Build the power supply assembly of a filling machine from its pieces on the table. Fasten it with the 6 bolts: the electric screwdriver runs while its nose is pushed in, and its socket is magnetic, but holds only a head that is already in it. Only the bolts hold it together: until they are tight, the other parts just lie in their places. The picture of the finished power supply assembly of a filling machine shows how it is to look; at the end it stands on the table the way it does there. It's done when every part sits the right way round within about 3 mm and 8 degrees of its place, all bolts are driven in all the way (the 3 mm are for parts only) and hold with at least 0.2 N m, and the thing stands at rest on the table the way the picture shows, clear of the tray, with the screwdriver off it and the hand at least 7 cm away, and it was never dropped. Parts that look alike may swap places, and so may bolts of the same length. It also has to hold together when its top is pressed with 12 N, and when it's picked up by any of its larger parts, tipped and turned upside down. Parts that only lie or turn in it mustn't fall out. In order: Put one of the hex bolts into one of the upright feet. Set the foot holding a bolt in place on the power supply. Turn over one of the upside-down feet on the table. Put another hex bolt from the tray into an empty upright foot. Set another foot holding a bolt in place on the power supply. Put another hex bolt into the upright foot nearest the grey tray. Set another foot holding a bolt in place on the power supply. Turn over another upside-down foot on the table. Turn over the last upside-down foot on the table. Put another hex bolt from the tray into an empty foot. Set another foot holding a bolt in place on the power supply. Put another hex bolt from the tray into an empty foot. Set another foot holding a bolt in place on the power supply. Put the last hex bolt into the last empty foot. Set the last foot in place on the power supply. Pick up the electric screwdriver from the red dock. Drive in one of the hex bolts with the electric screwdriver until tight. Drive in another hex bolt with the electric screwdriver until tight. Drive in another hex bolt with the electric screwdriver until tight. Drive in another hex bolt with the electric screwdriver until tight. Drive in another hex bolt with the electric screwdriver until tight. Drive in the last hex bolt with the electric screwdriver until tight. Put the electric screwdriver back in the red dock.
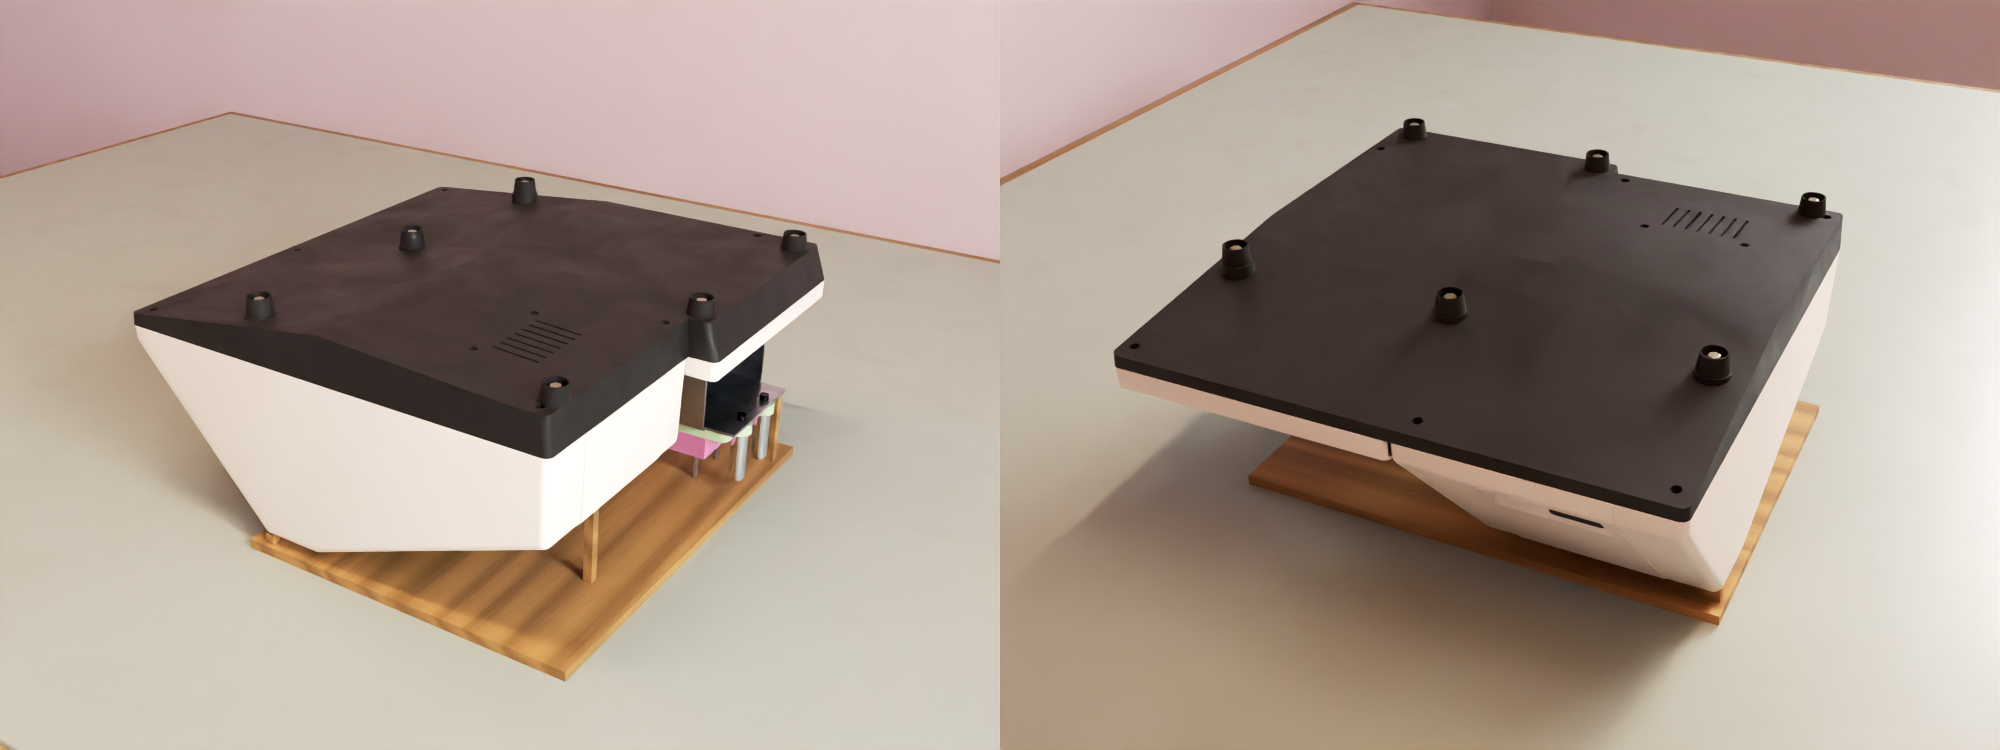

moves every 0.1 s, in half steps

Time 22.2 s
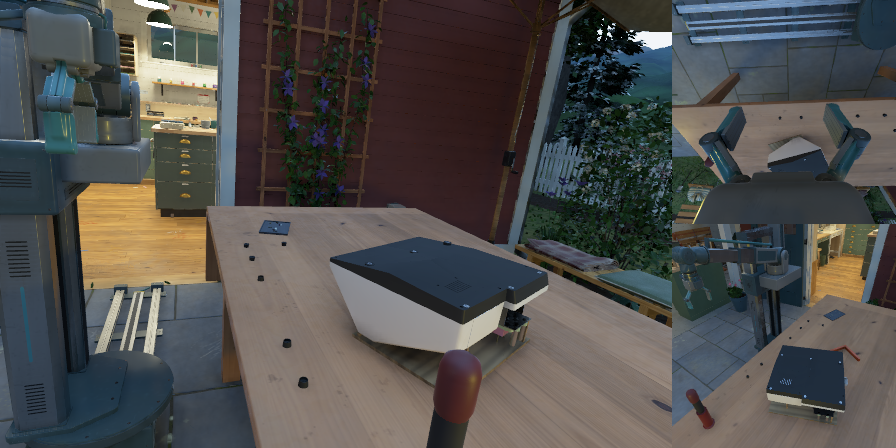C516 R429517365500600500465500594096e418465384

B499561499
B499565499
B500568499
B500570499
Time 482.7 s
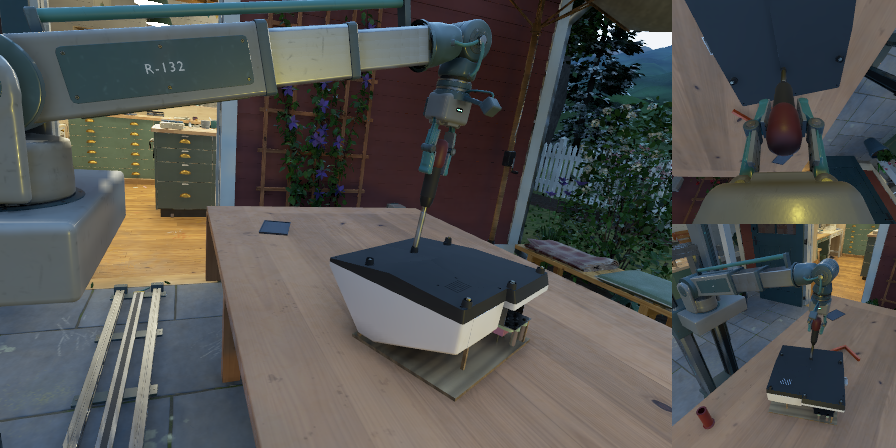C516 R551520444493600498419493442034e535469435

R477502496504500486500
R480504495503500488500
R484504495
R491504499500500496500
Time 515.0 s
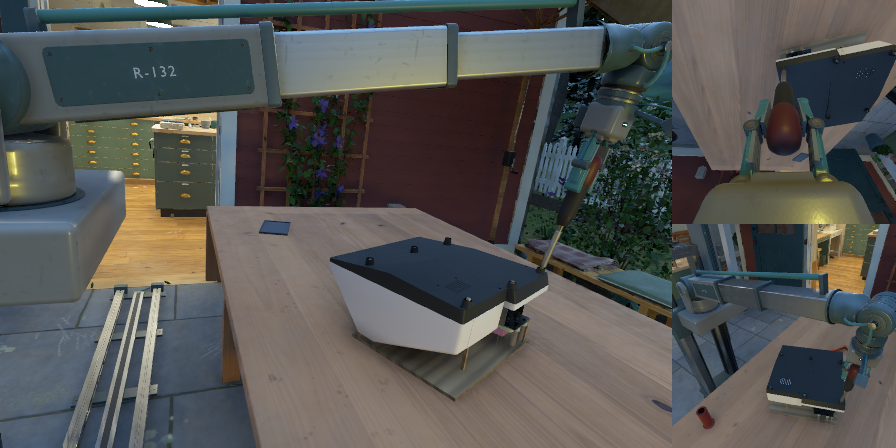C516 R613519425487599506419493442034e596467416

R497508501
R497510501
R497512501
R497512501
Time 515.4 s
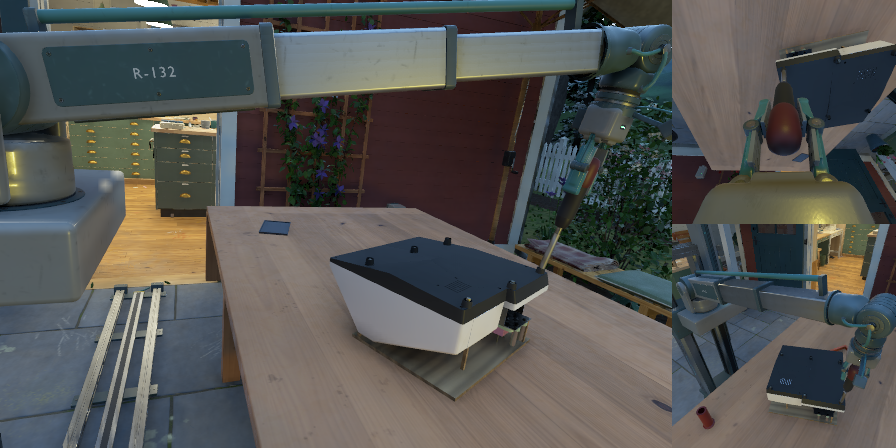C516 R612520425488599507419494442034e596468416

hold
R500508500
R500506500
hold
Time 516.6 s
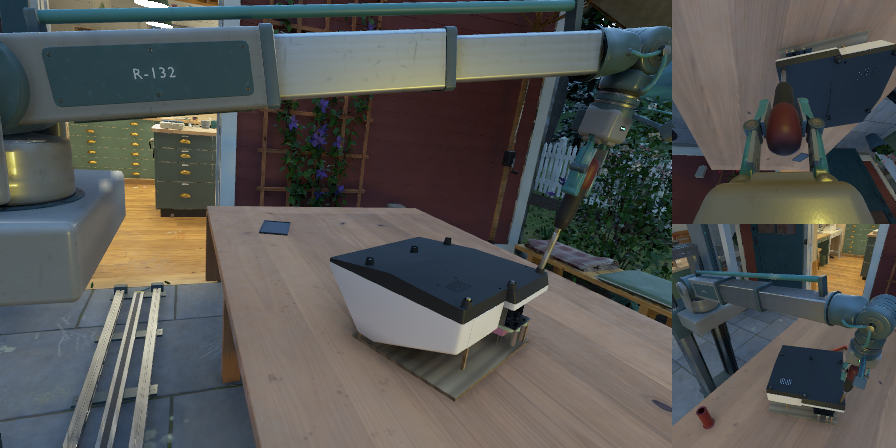C516 R612521425487599507419494442034e596469416

R499506502
R493504505496500495500
R482502511493500489500
R474502517488500484500
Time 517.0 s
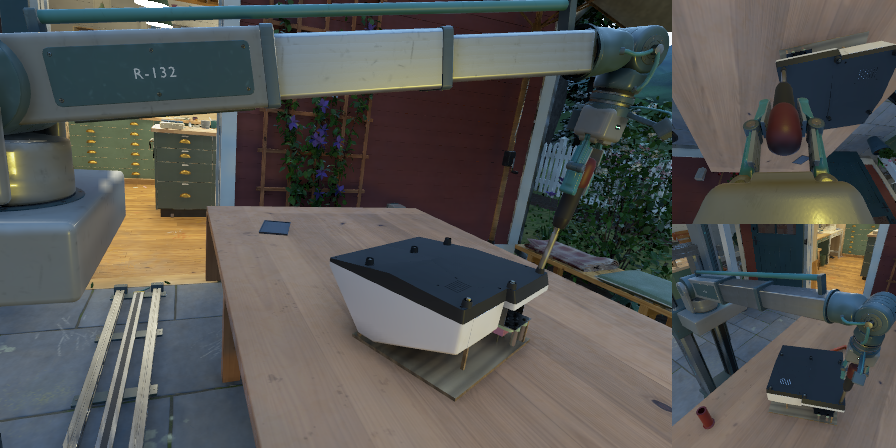C516 R611521426489599506419494442034e594468417

R470504520488500481500
R471504518488500484500
R479504513491500488500
R486504508495500493500
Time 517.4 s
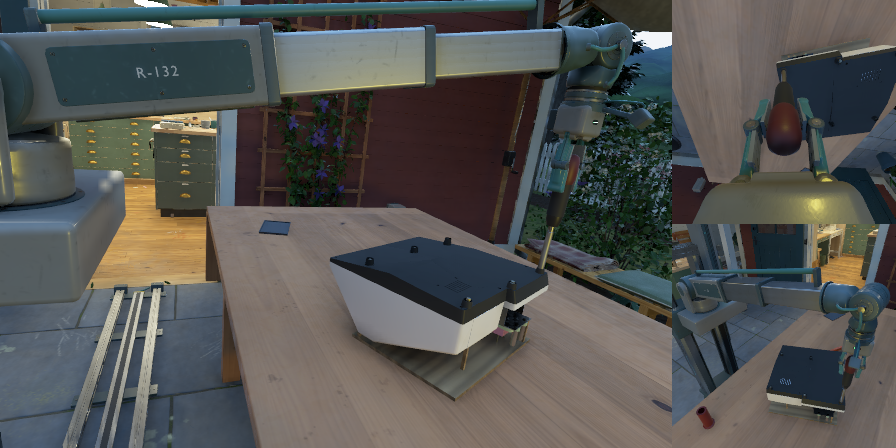C516 R607520429500600499418499442034e584468422

hold
R496506502
hold
hold
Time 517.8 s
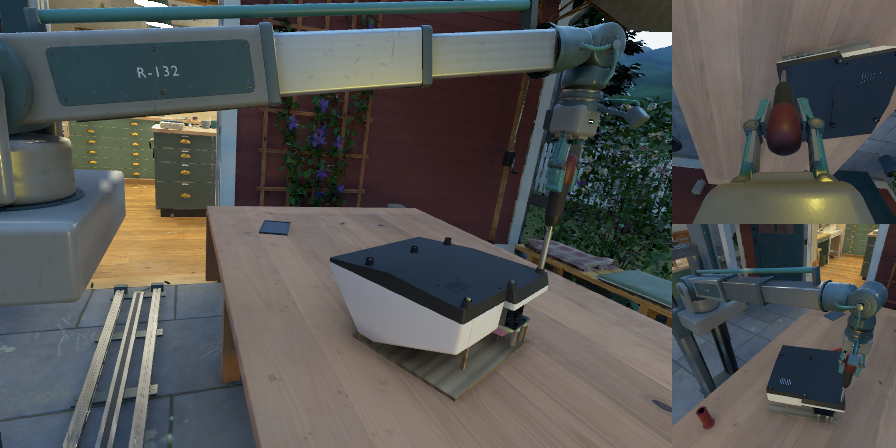C516 R606520429501600498418500442034e582468423

hold
hold
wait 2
R500508500
hold
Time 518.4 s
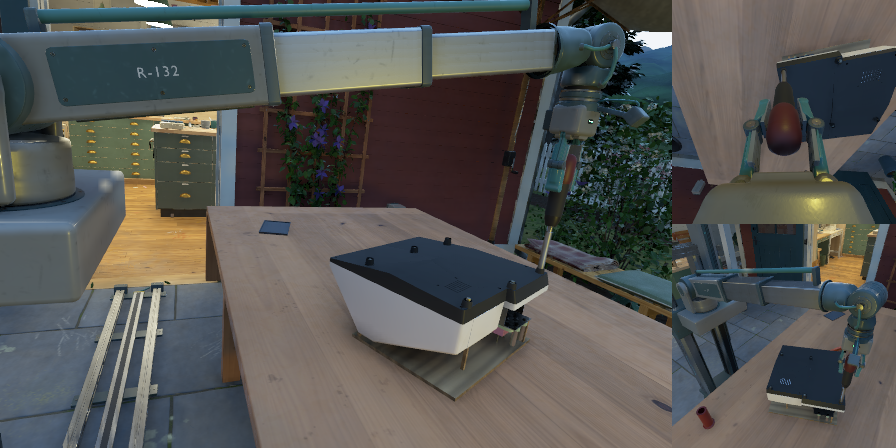C516 R606520429501600498418500442034e582468423

R501510498501500503500
hold
R503510499
R501510498501500503500
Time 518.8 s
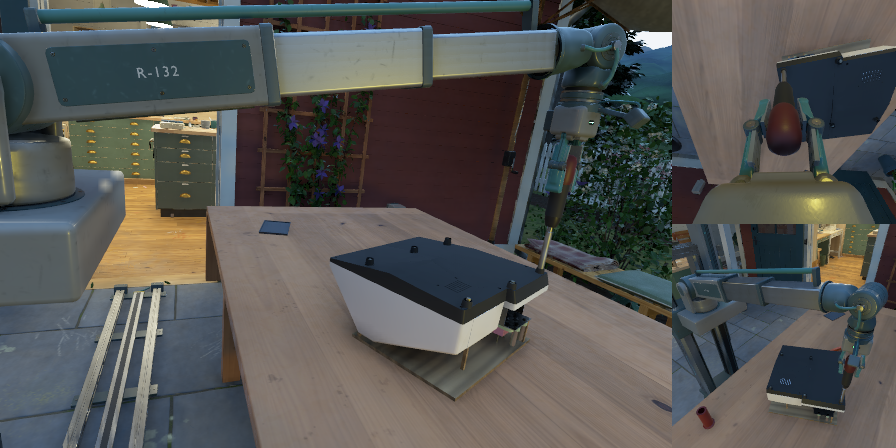C516 R607521429501600498418500442034e583468423

hold
R500508500
R500508500
hold
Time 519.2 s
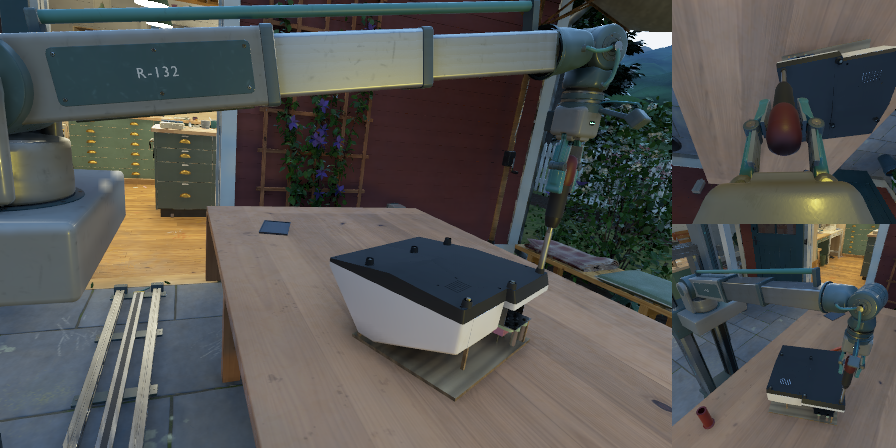C516 R607521429501600498418500442034e583468423

R500510500
hold
hold
hold
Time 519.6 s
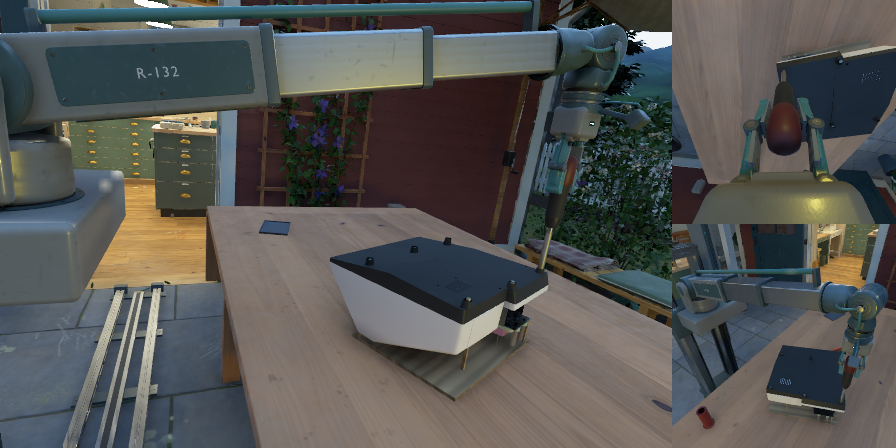C516 R607521429501600498418500442034e583468423

hold
hold
R500510500
hold
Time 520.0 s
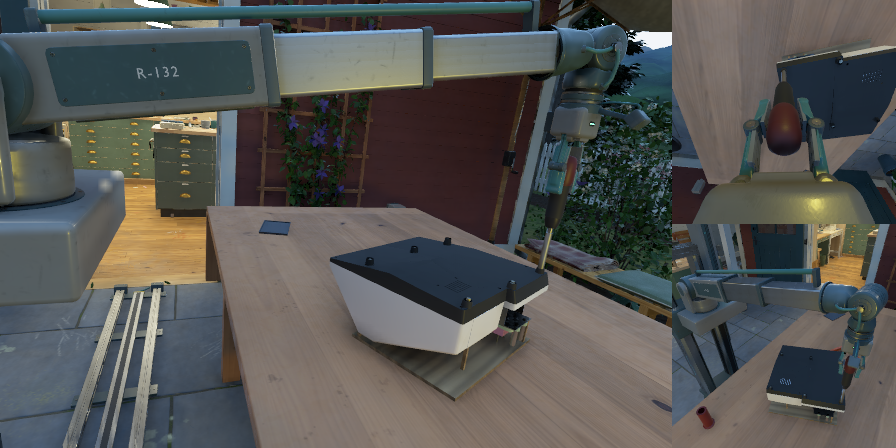C516 R607521429501600498418500442034e583469423

hold
hold
hold
hold
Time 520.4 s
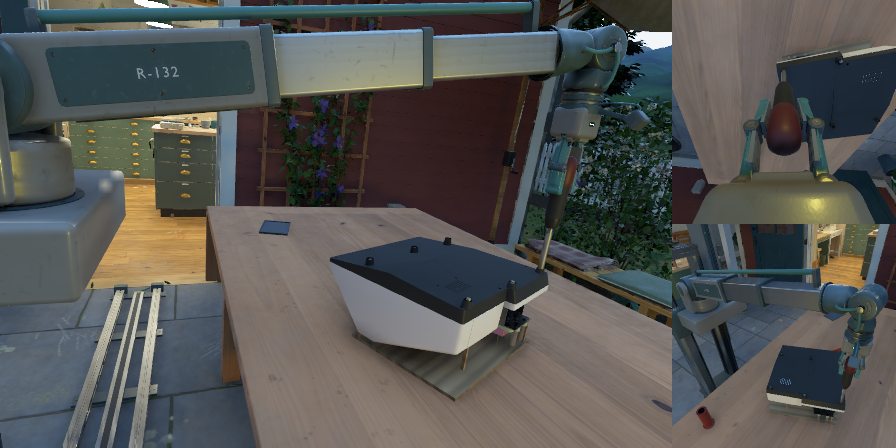C516 R607521429501600498418500442034e583469423

hold
R500510500
hold
hold
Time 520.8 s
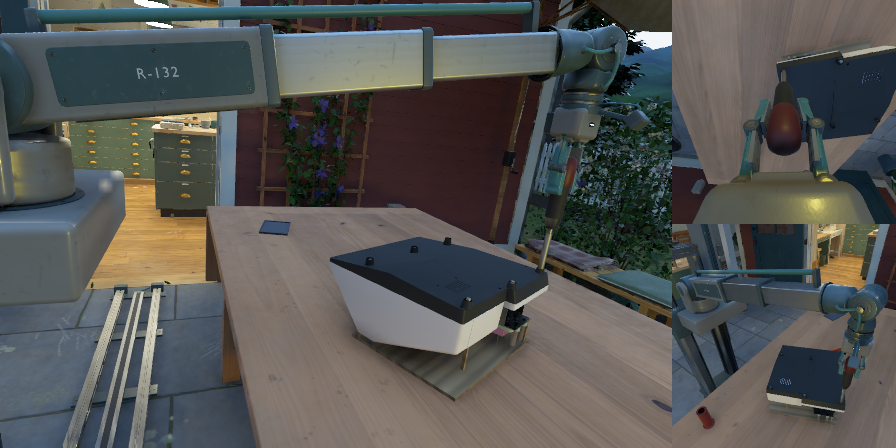C516 R607522429501600498418500442034e583469423

hold
hold
hold
R500510500
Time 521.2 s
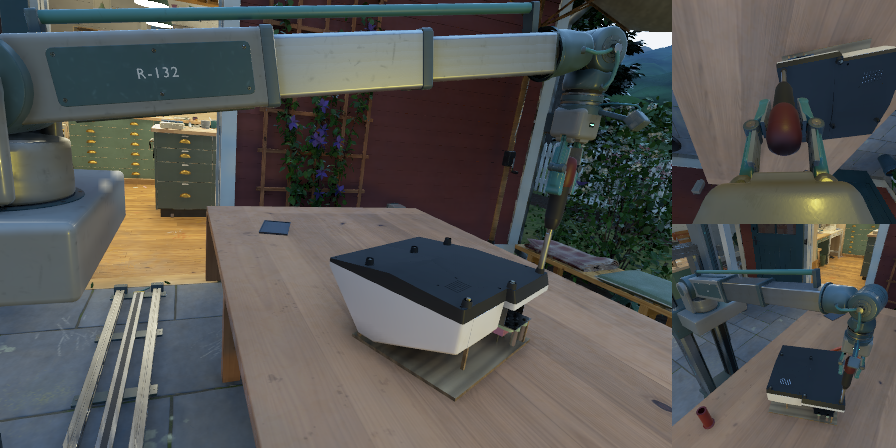C516 R607522429501600498418500442034e583469423

hold
hold
hold
hold
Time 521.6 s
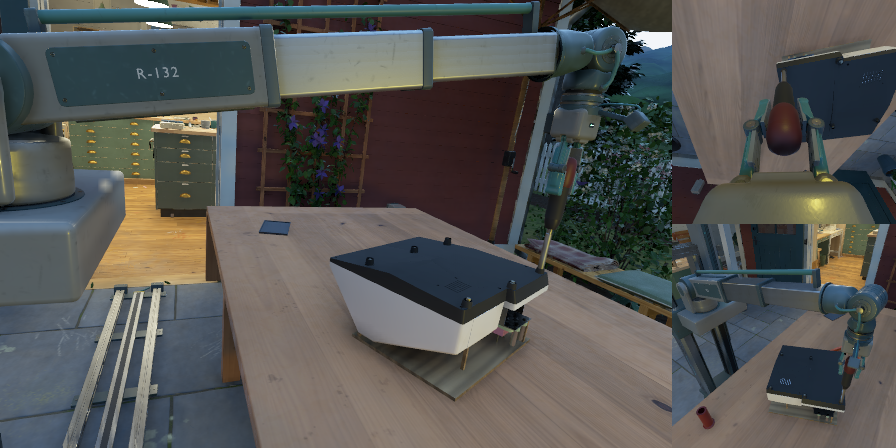C516 R607522429501600498419500442034e583469423

R500510500
hold
hold
hold
hold
hold
R500510500
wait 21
R500506500
R499496502
R495486497501500503500
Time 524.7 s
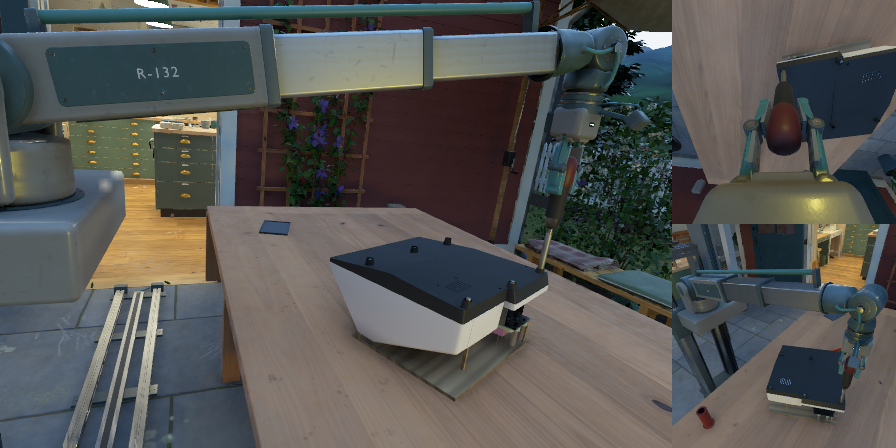C516 R607521429501600498419499442034e583469423

R484474488
R465468473502500504500
R438458452502500504500
R420460435502500504500
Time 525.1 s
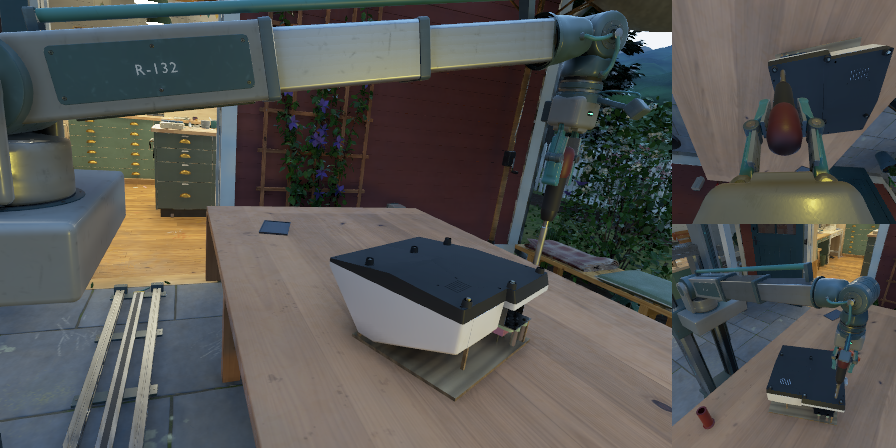C516 R601517424499600500418499442034e579465419

R419468429
R420472430
R427476439
R437484449
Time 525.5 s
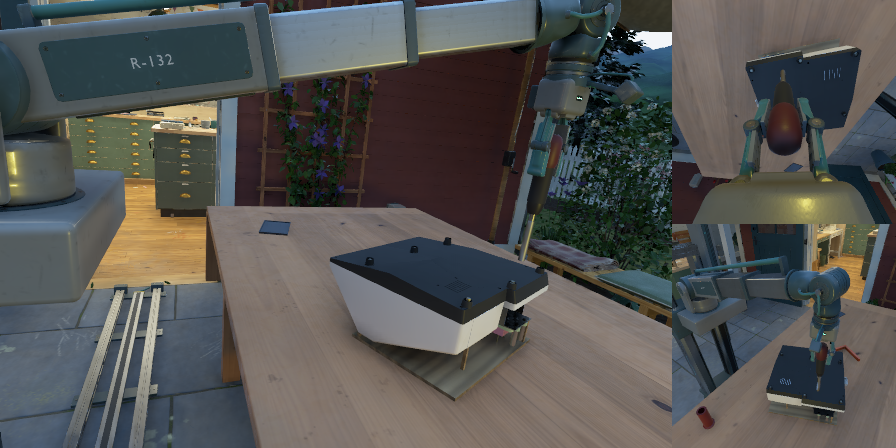C516 R589512414499600501419500442034e567461409

R448490458
R460494465
R472498477
R483500485498500499500
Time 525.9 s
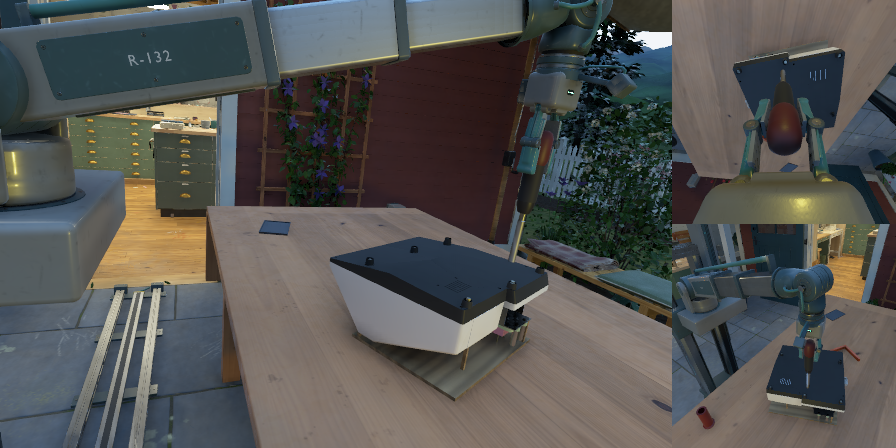C516 R582512409499600500418499442034e560461404

hold
hold
R498498499
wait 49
R501506491503500499500
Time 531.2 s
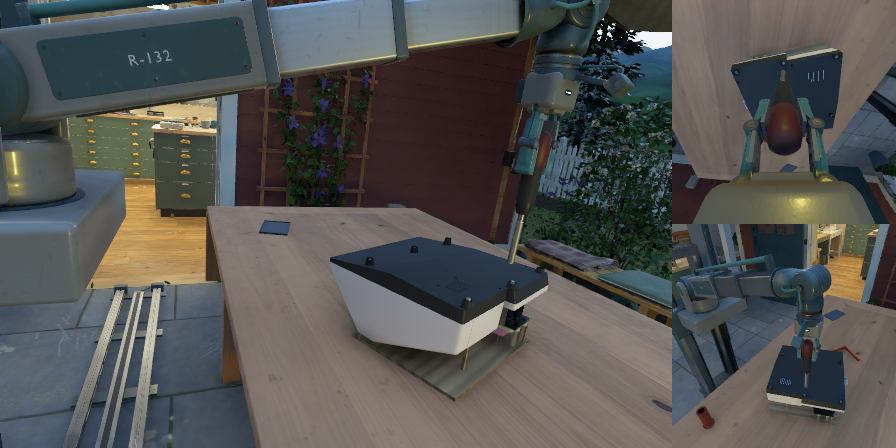C516 R582512408499600500418499442034e558461403

R502512480507500500500
R503520471513500498500
R501522466515500497500
R501522463515500497500
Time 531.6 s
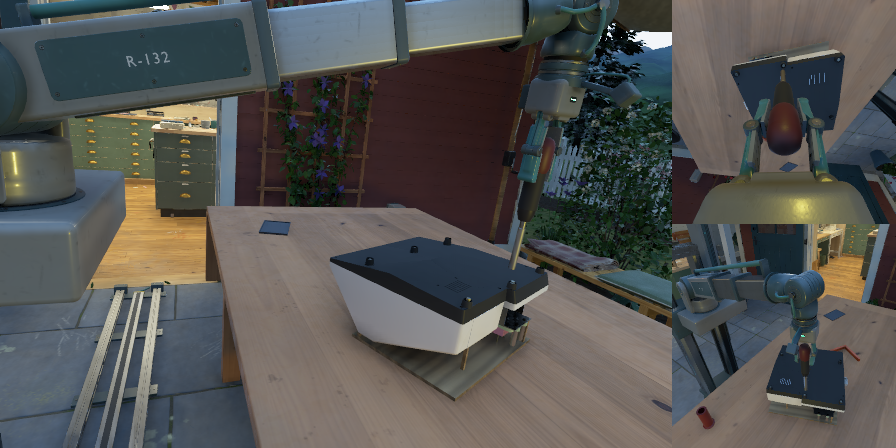C516 R582514405500600504419502442034e558464397

R501520466514500496500
R501518470511500497500
R500516479508500498500
R500510488505500499500
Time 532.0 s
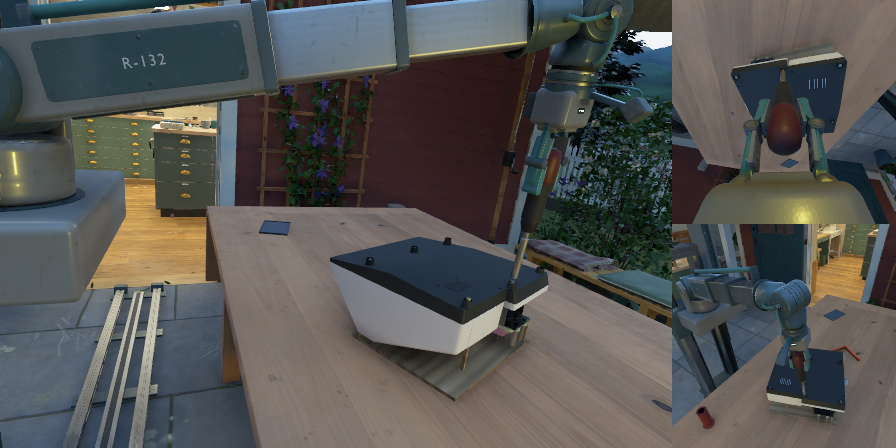C516 R582518400502599512419508442034e557467390

R500506496
hold
hold
hold
hold
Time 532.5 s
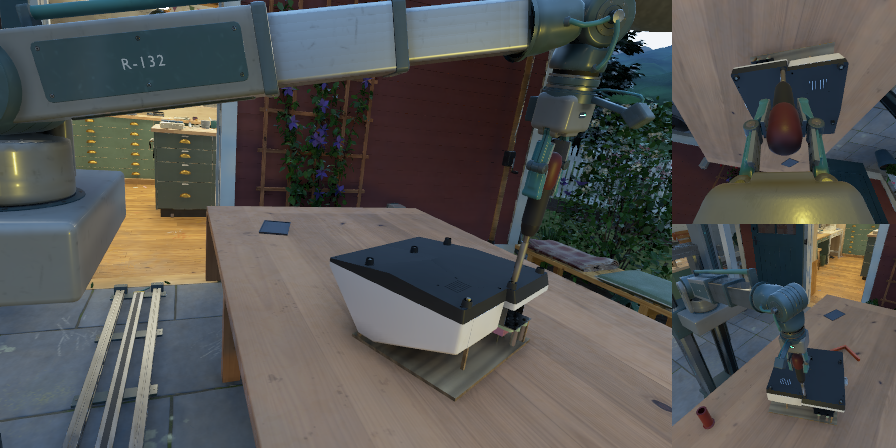C516 R582519399502599513419509443034e557468389

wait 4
R500500500
R500504500
R500508500
R499508502
R499510502
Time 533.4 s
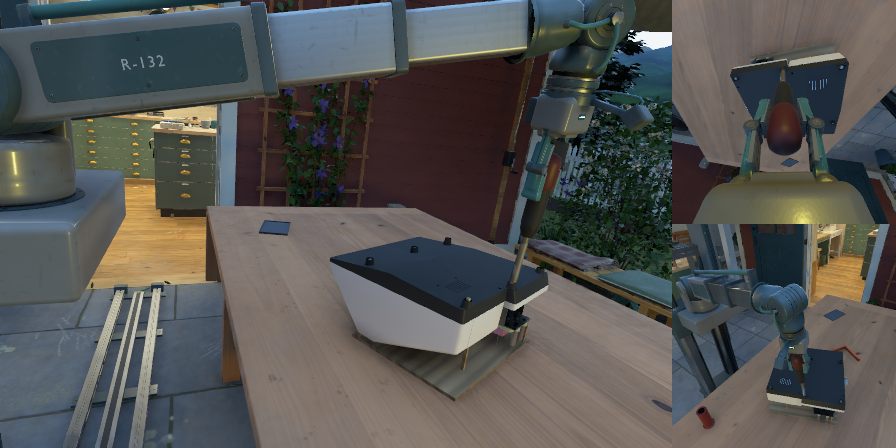C516 R582520399502599513419509443034e557468389

hold
hold
hold
R503504499
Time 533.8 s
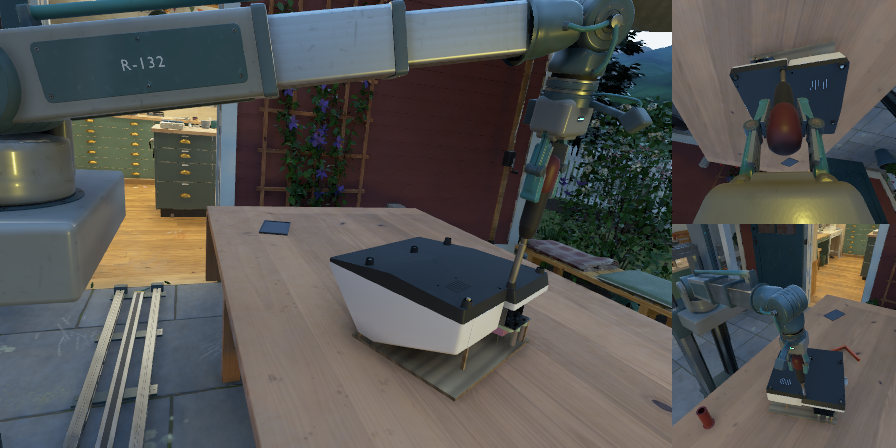C516 R582520399501599514419509443034e557469389

R503504499
hold
R503506499
hold
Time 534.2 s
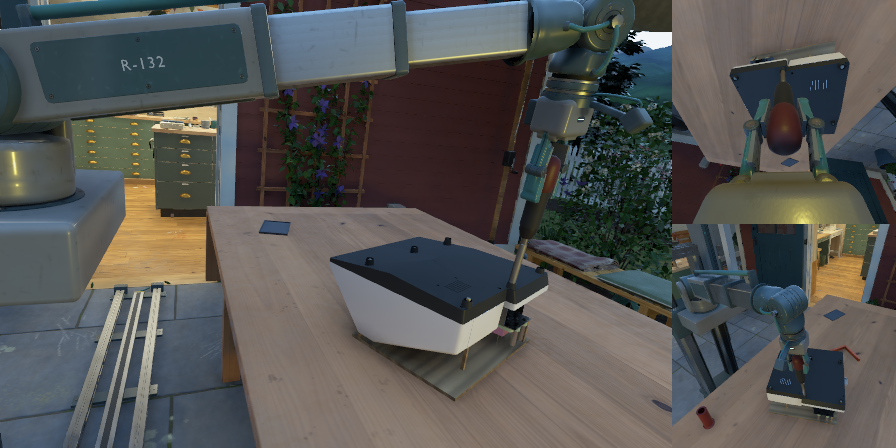C516 R582520399501599514419509442034e557469389

hold
R500504500
hold
hold
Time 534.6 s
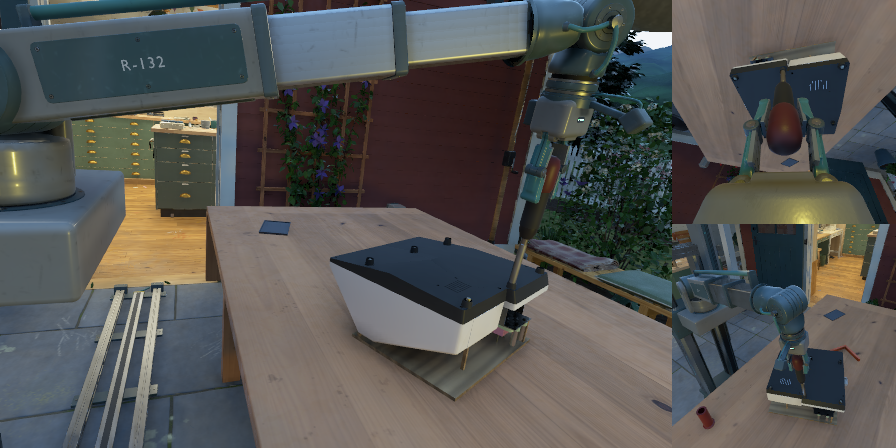C516 R582521399502599514419509442034e557469389

hold
R502504501
R504502509493500500500
R505502519487500502500
R505502531480500502500
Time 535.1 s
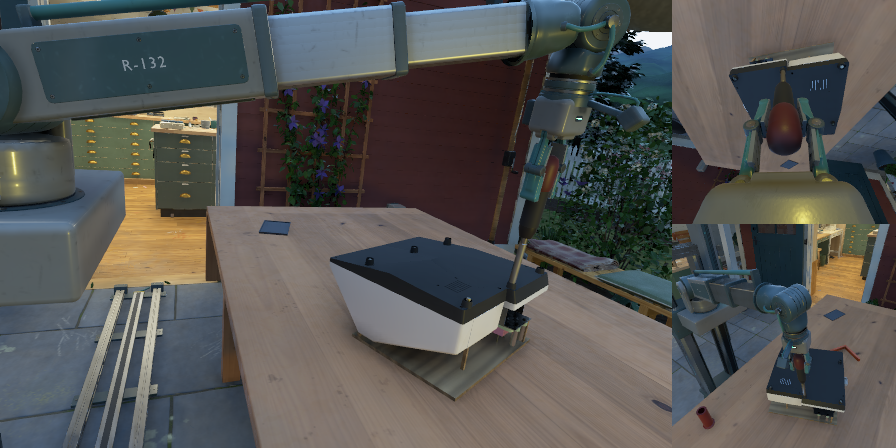C516 R582520401501600510419507442034e558469391

R505502535478500501500
R504502533478500501500
R504504525483500502500
R502504517
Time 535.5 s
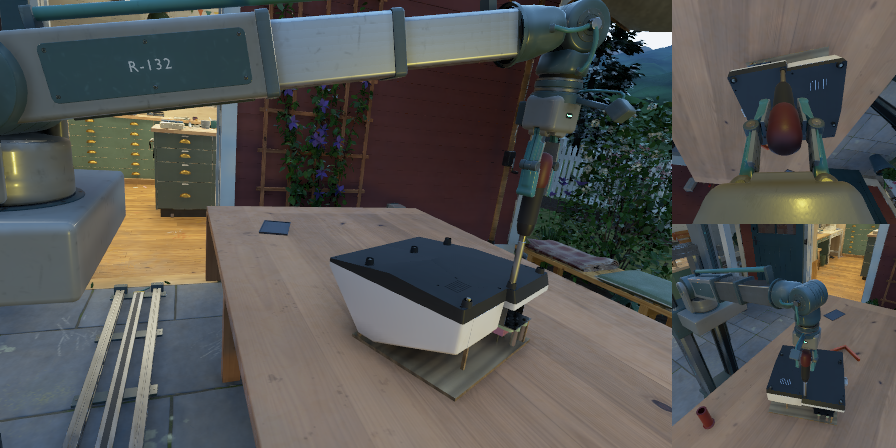C516 R583520406500600499419499442034e559468401

hold
hold
hold
hold
hold
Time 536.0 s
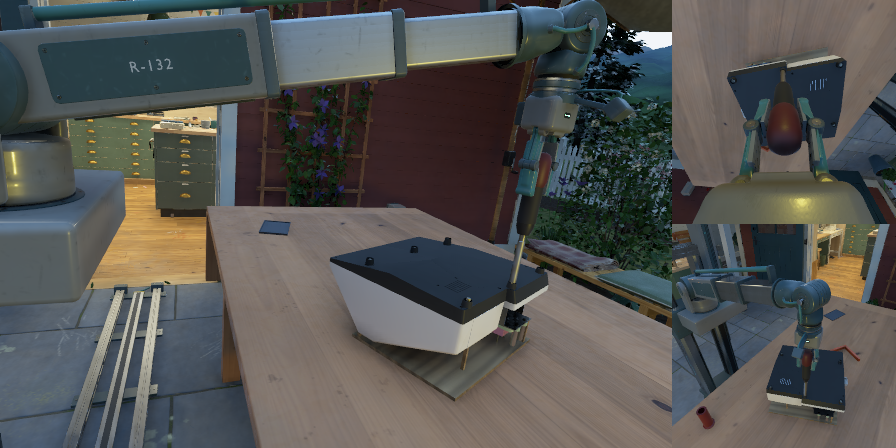C516 R583520406500600497419499442034e559468403

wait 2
R500506500
hold
R502508501
R502508501
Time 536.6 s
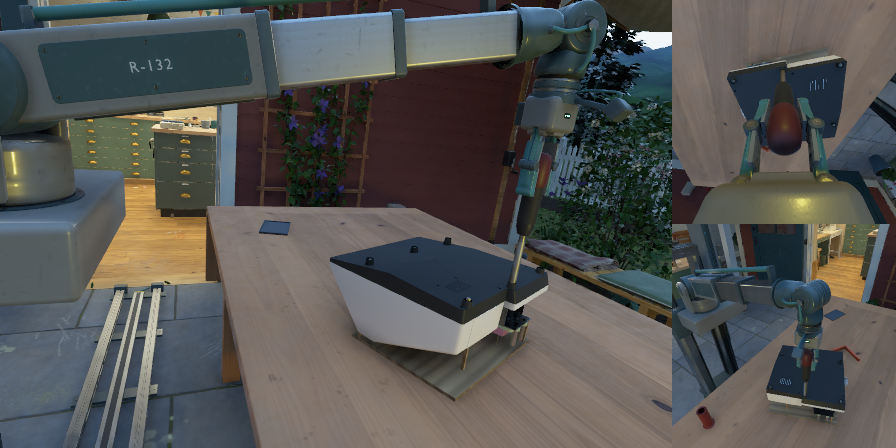C516 R583520406500600498419498442034e559468403

hold
R503508499
hold
R501508498
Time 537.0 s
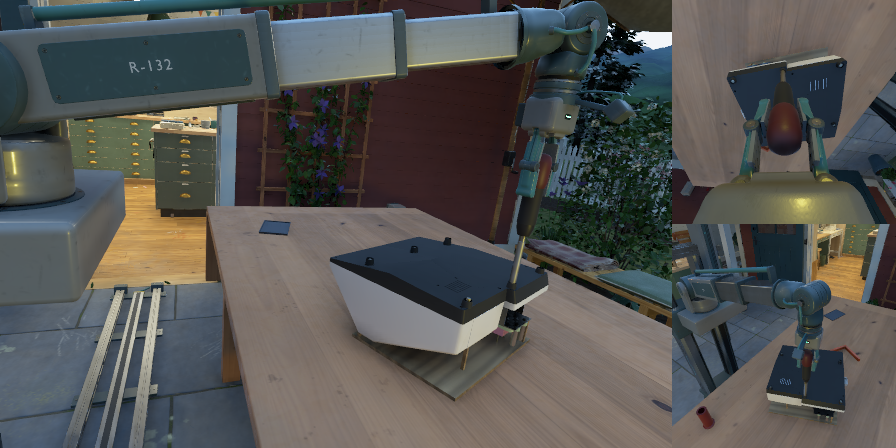C516 R583520406500600498419498442034e560469403

R500508500
R500508500
hold
R500508500
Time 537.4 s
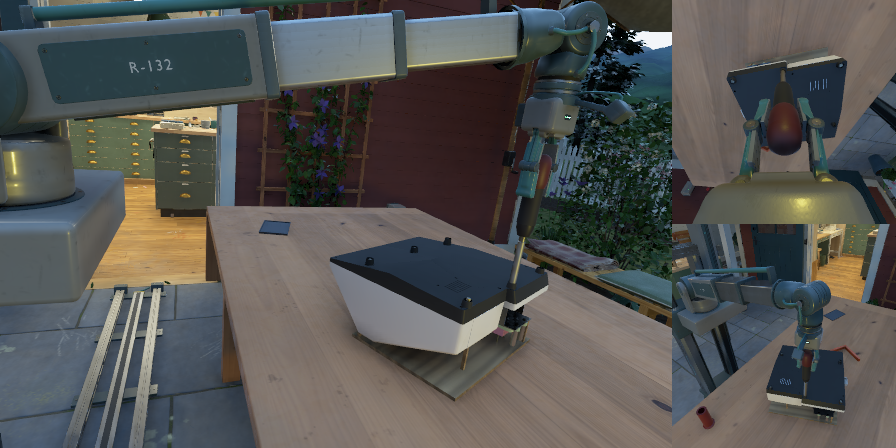C516 R583521406500600498419498442034e560469403

hold
R500510500
hold
R502508501
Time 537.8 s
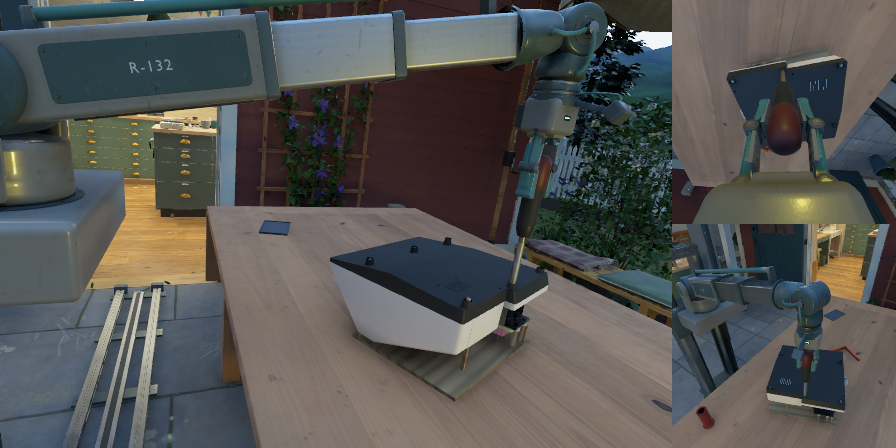C516 R583521406500600498419499442034e560469403

hold
R502508501
hold
hold
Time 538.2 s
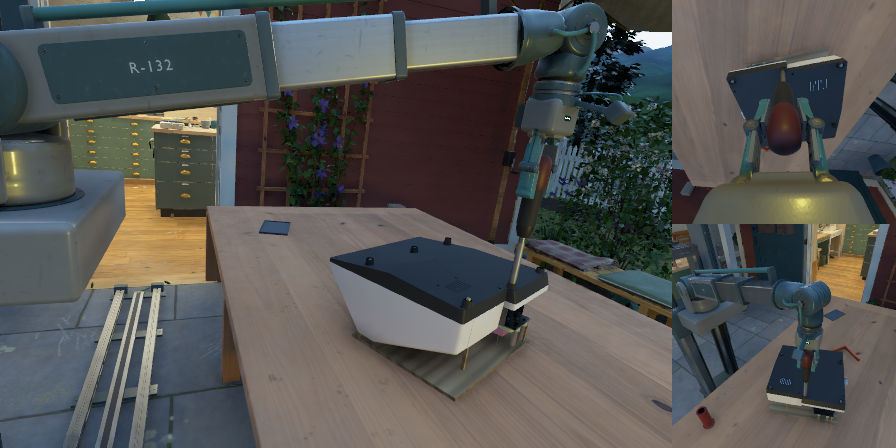C516 R583521406500600498419498442034e560469403

R500510500
hold
R500508500
hold
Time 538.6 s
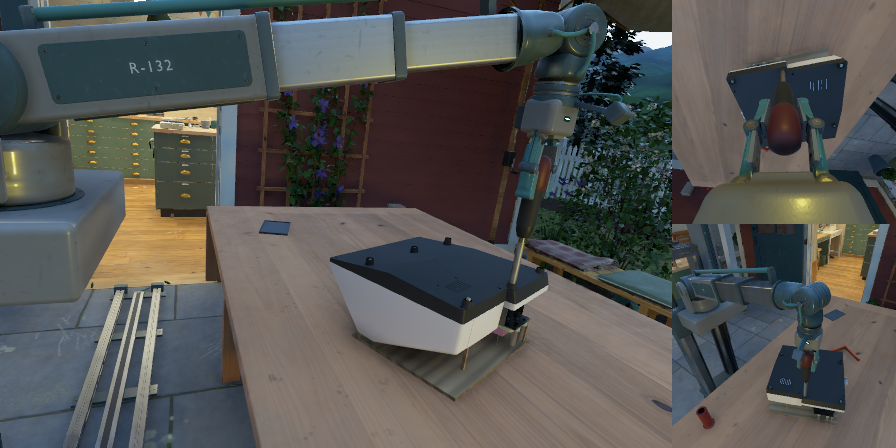C516 R583521406500600498419498442034e560469403

hold
R500508500
R500510500
hold
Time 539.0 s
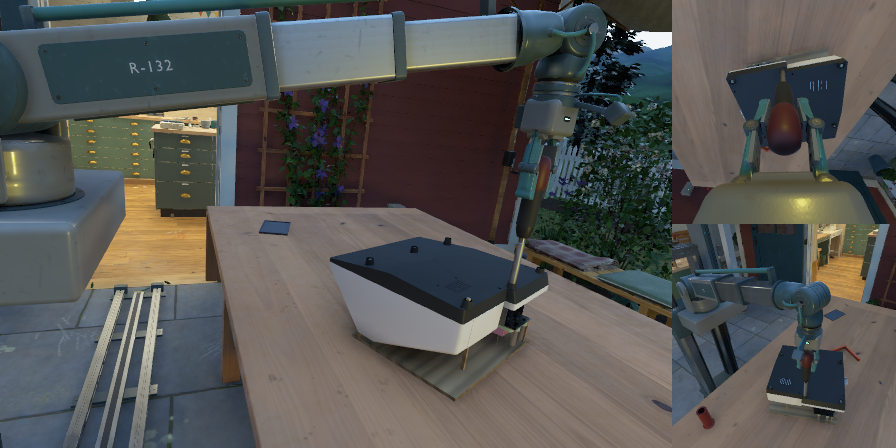C516 R583521406500600498419499442034e560469403

hold
hold
hold
hold
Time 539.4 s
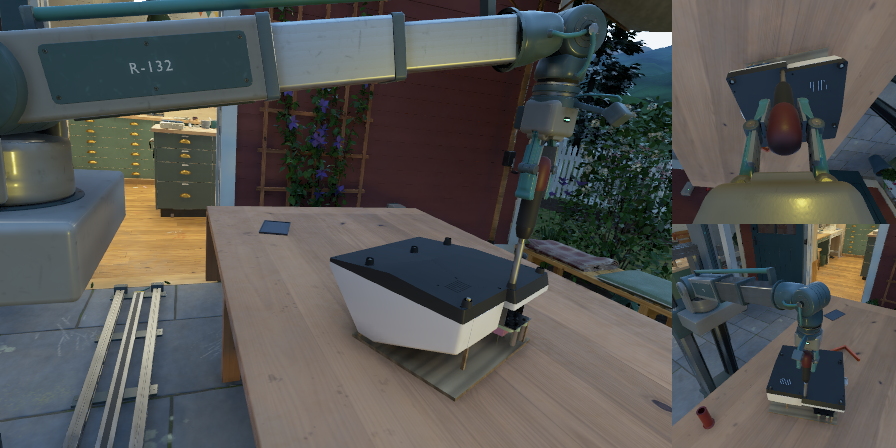C516 R583521406500600498419499442034e560469403

hold
R502510501
hold
hold
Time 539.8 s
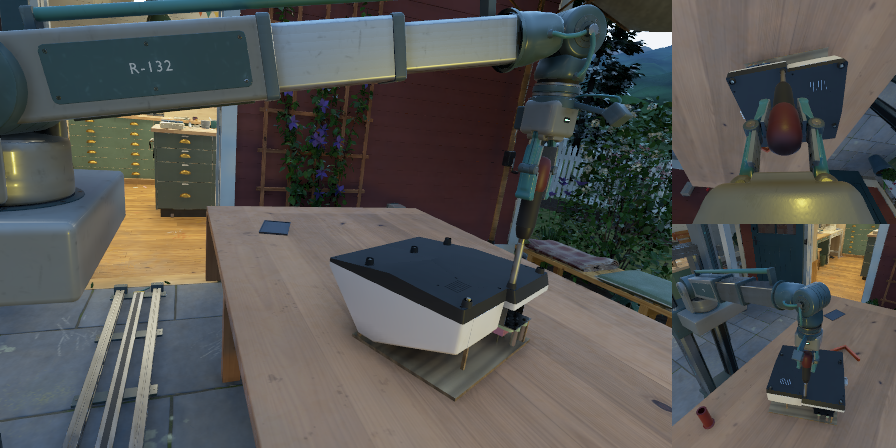C516 R583522406500600498419498442034e560470403

hold
hold
hold
hold
